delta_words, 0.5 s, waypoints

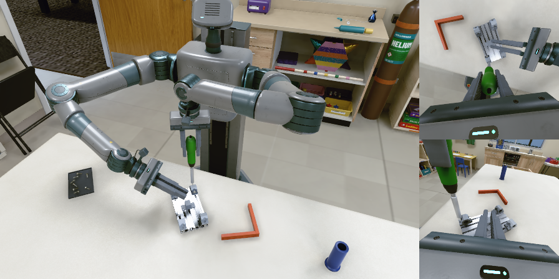R -89 804 685, 87 44 -22, -24 0 -97, 10. L -62 679 771, 0 100 0, -100 0 -9, 36. Base. Camera 889, 0 63 78, 100 -1 0

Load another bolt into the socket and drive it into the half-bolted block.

R right 10 down 24 near 4 tipaway 1 ccw 1 tipleft 1 open 1 L away 1 tipaway 0 close 10 B500500500
